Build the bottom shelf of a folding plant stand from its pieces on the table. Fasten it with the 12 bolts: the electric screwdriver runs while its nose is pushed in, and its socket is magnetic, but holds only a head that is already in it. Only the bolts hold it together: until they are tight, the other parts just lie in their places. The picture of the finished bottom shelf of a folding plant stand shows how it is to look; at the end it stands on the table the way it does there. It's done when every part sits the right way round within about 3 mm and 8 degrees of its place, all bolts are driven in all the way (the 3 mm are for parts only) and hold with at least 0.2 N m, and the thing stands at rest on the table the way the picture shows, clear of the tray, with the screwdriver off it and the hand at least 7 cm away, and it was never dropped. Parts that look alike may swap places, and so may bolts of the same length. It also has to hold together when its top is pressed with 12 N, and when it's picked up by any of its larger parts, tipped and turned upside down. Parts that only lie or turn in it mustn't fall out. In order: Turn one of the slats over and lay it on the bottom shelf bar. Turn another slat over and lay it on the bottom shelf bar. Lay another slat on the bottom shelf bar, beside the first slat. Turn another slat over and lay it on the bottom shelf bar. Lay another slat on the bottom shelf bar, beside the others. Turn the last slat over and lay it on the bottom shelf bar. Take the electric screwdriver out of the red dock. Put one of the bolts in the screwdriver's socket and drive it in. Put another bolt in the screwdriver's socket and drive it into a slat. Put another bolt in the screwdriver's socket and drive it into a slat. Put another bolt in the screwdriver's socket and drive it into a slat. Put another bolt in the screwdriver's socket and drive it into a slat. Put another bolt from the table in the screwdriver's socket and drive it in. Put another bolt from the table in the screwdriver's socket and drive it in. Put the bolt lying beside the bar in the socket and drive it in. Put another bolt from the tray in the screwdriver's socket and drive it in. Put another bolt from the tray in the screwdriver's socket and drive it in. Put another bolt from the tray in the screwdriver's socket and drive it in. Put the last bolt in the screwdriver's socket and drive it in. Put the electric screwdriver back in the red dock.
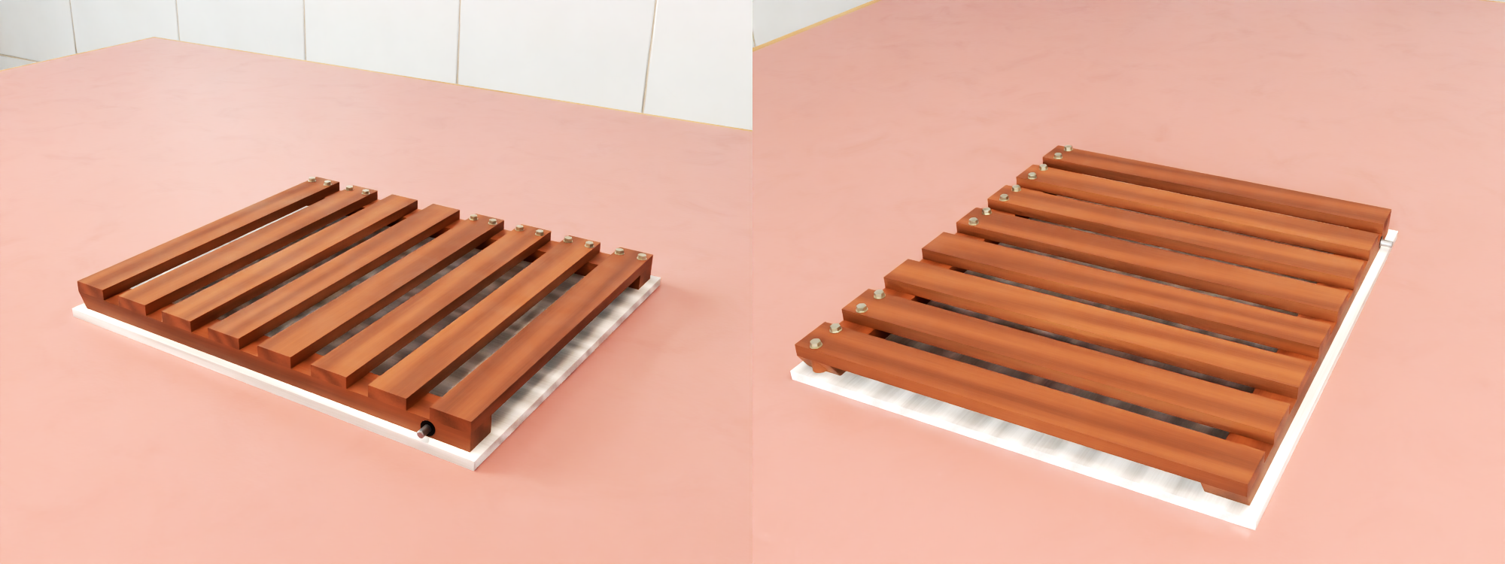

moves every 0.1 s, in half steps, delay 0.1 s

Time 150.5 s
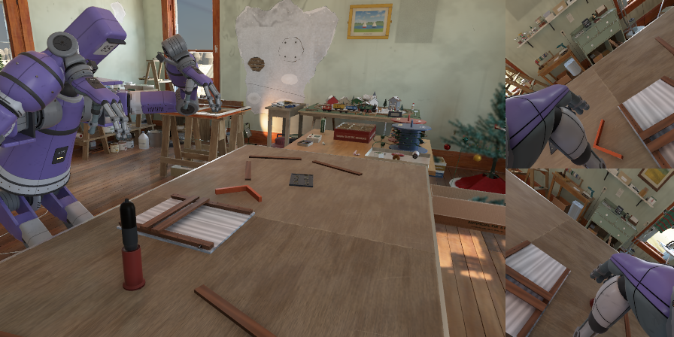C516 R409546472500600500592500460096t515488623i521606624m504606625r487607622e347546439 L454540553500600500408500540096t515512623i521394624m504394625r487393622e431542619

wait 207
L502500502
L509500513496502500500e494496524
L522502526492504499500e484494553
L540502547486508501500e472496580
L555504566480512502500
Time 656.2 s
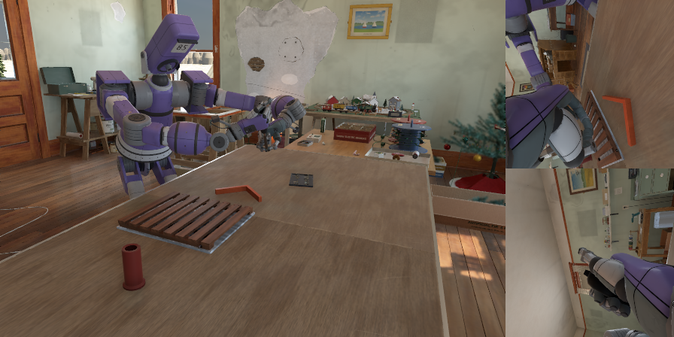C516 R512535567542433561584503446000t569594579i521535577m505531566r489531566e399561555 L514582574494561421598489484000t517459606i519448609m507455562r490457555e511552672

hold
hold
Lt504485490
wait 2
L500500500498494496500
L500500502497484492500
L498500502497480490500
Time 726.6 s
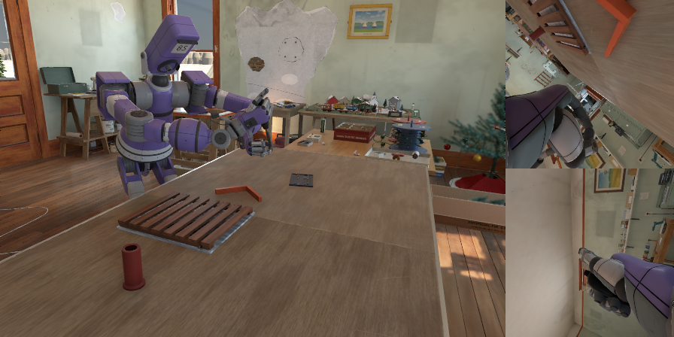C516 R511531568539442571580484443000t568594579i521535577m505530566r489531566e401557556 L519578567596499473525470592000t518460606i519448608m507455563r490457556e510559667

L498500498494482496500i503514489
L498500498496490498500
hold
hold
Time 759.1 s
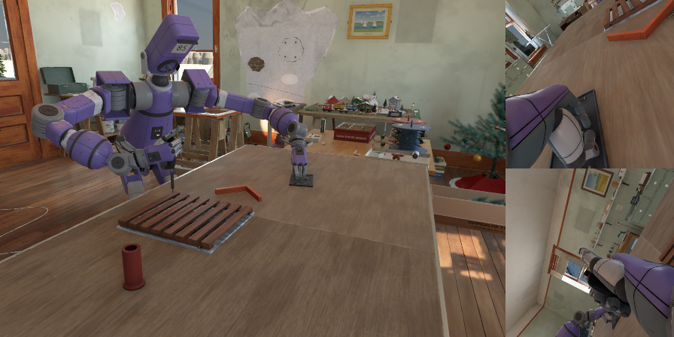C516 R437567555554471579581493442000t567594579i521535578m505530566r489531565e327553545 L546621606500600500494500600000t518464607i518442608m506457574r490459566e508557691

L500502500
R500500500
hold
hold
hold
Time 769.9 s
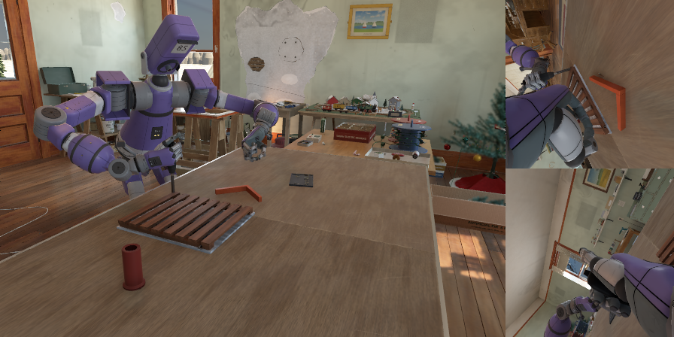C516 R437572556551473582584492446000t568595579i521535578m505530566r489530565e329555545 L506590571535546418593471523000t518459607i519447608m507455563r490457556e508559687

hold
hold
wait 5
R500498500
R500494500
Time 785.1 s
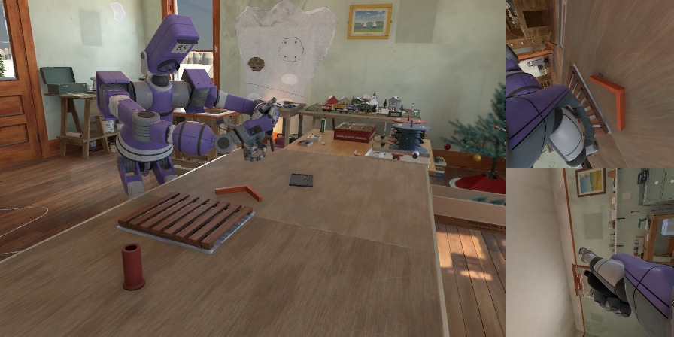C516 R516535561542435563582497443000t567595579i521535578m505530566r489530565e406558560 L506590571535546418593471523000t519459607i519447608m507455563r490457556e508559687

L539492491
L549492488e506498480
Re500494496 L551492486
L545492485
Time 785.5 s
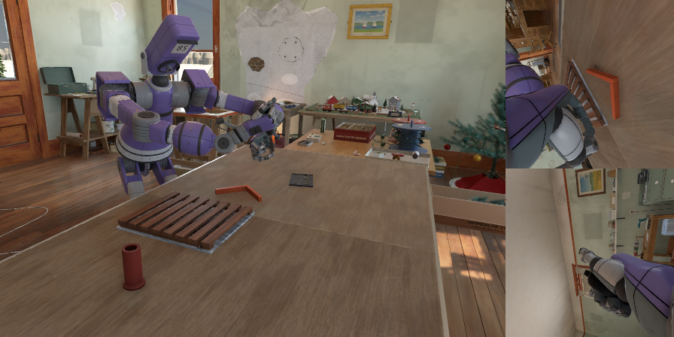C516 R516535561542435563582497443000t567595579i521535578m505530566r489530565e406559560 L515588569535546418593471523000t519459607i519447608m507455563r490457556e509559684

L525486488
L509482491500500500500
L502484494502504502500
L500488496502508504500
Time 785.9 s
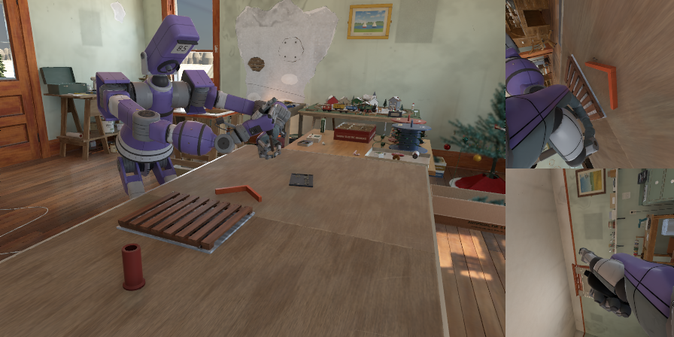C516 R516535561542435563582497443000t567595579i521535578m505530566r489530565e406558559 L520585567534546418593471522000t519459607i519447608m507455563r490457556e510559681

L498490498502510504500
L500494498502508504500
L500496498
L498496500500500500500
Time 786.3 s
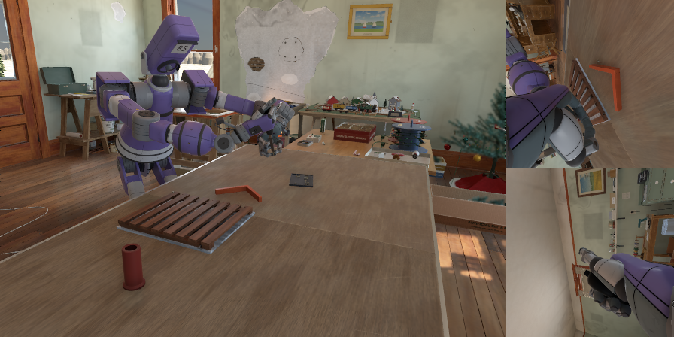C516 R516535561542435563582497443000t567595579i521535578m505530566r489530565e406558559 L520584566527548417595474516000t519459607i519447608m507455563r490457556e510559678

L498496500498498498500
L500498500498496498500i503516488
L500498500
L500498500
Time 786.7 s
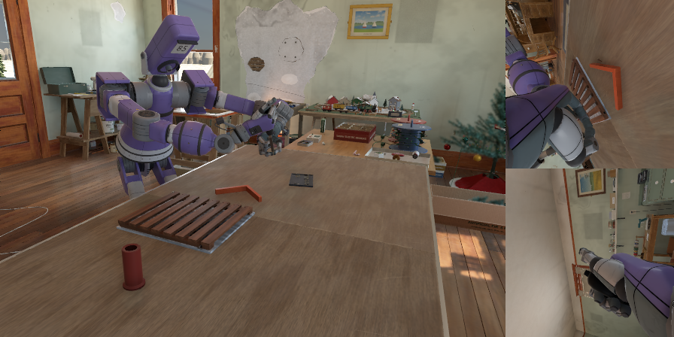C516 R516535561542435563582497443000t567595579i521535578m505530566r489530565e406558559 L520583566529547417595473518000t519459607i519447608m507455563r490457556e510559678

L500498502500498498500t500485490
L498498504
hold
L496500500500498500500
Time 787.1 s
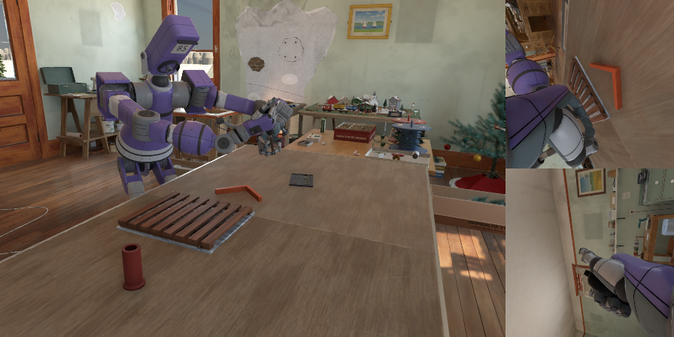C516 R516535561542435563582497443000t567595579i521535578m505530566r489530565e406558559 L519583566531547417594472519000t519459607i519447608m507455563r490457556e510558679

L496502498
L496502496
L500502494
L502500494500498500500
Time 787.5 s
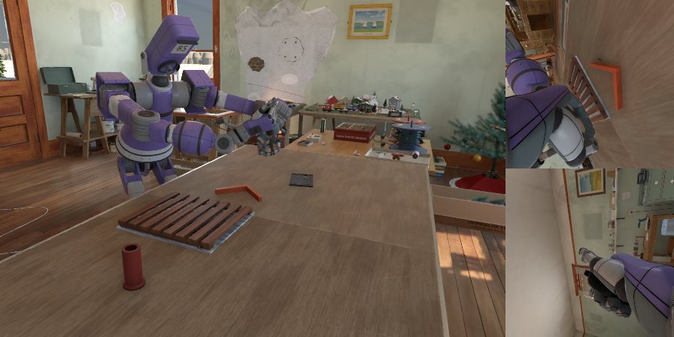C516 R516535561542435563582497443000t567595579i521535578m505530566r489530564e406558559 L519583566531547417594472520000t519459607i519447608m507455563r490457556e510559679

L504500498
L504498500
L504498502498498498500
L502498504
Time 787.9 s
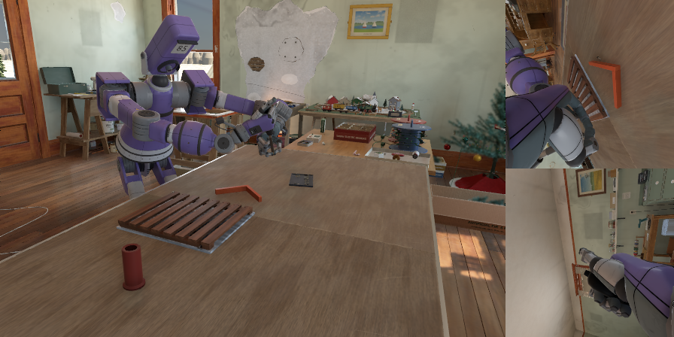C516 R516535561542435564582497443000t567595579i521534577m505530566r489530564e406558559 L520583565532547418594472521000t519459607i519447608m507455563r490457556e510559678

L500498506
L498498504
L496498502500498500500
L494500500
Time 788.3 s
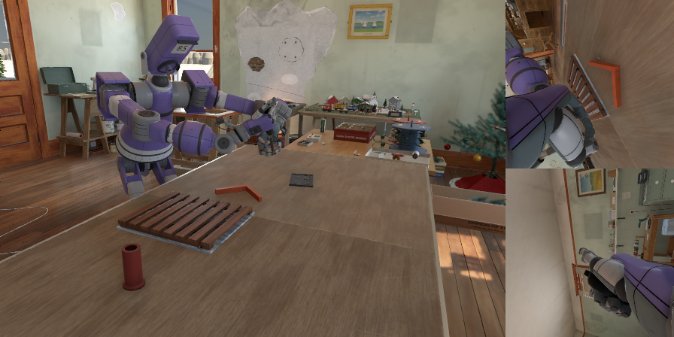C516 R516535561542435564582497443000t567595579i521534577m505530566r489530564e406558559 L520583566533546418593471522000t519459607i519447608m507455563r490457556e510558679

hold
L500500498
L502500498500498500500
hold
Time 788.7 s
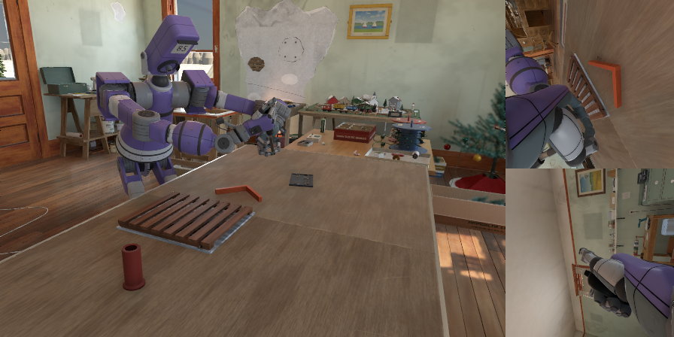C516 R516535561542435563582497443000t567595579i521534577m505530566r489530564e406558559 L519583566534546418593471522000t519459607i519447608m507455563r490457556e510558680

hold
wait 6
L500500500500502500500
L502500498502506502500
L502498496502508504500
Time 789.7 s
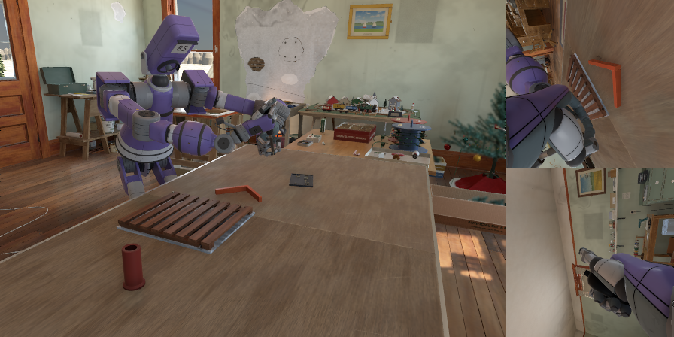C516 R516535561542435563582497443000t567595579i521534577m505530566r489530564e406558559 L520583566534546418593471523000t519459607i519447608m507455563r490457556e510559679

L502496498
L502496502
L502496504
L500498506500498498500i503516487
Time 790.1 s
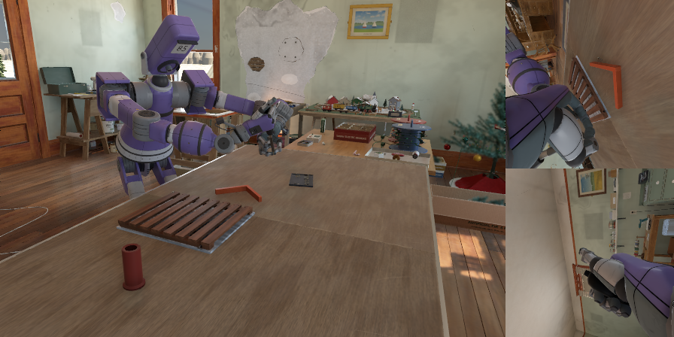C516 R516535561542435564582497443000t567595579i521534577m505530566r489530564e406558559 L520583565530547417594473519000t519459607i519447608m507455563r490457556e510559678

L498500504
L494500502
L494500498500498500500
L496502496
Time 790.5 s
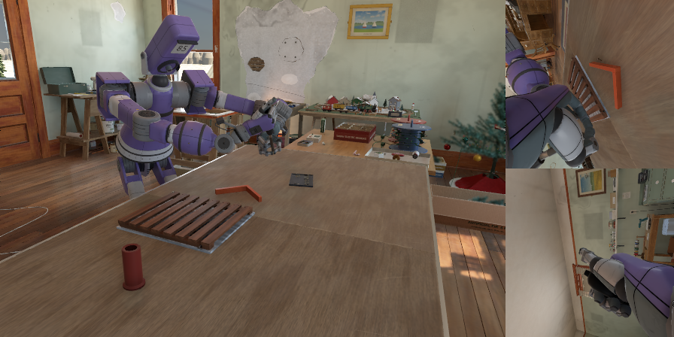C516 R516535561542435563582497443000t567595579i521534577m505530566r489530564e406558559 L519583566532547417594472520000t519459607i519447608m507455563r490457556e510559679

L498502494
hold
L502500496498498498500
L504498498t499485490
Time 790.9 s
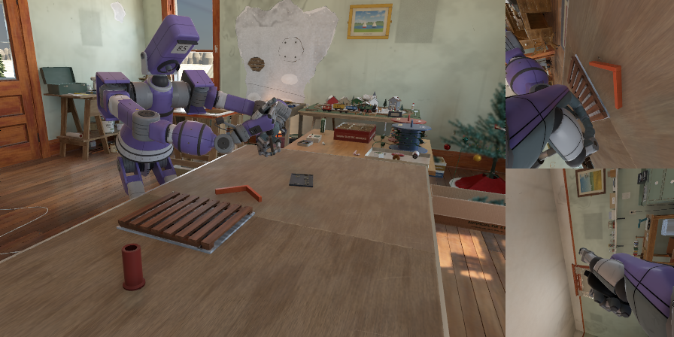C516 R516535561542435564582497443000t567595579i521534577m505530566r489530564e406558559 L519583565532547418594472521000t519459607i519447608m507455563r490457556e510559678

L504498502500498500500
L502496502500498500500
L500498502
L498500502
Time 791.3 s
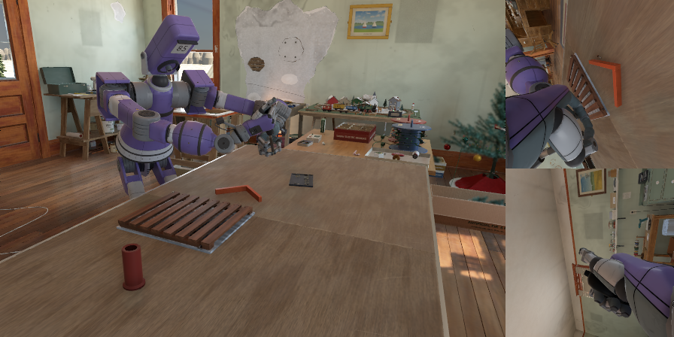C516 R516535561542435564582497443000t567595579i521534577m505530566r489530564e406558559 L520583565534546418593472523000t518459607i519447608m507455563r490457556e510559679

hold
Lt501486491
hold
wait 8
L500500500502502500500
